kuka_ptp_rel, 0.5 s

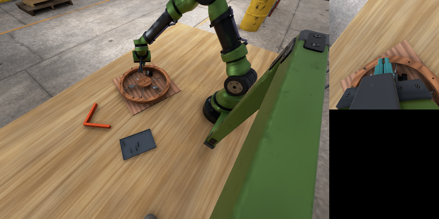R joints 8 39 25 99 -84 47 94, 539 7 70, 46 -33 -82, -66 -74 -7, 6. Camera 23 444 534, 34 -44 -83, -79 -61 0

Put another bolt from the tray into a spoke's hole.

PTP_REL {A1 -1.24, A2 0.10, A3 -2.77, A4 1.72, A5 -0.99, A6 -5.09, A7 5.85}
GRIP(4.9)
